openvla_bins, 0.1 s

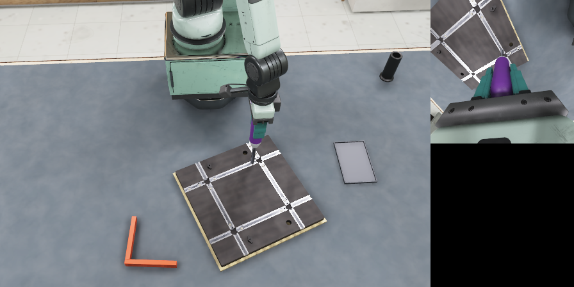R 111 -42 1116, 0 58 81, -9 -81 58, 34. Camera 1071, 0 -58 -81

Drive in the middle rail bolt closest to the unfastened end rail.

128 129 129 128 128 128 66
